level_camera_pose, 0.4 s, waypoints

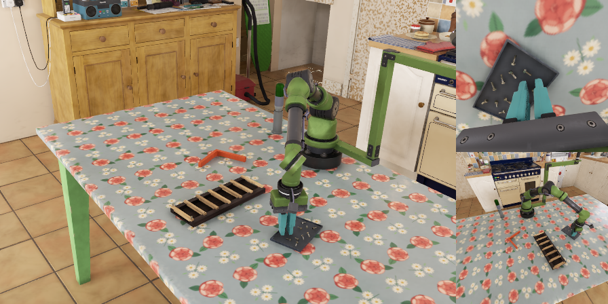R 180 788 1137, -1 100 3, -99 0 -16, 13. Camera 814, 1 43 90, 100 -2 0
R545697534499600503401500484013

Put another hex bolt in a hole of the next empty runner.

R545700535
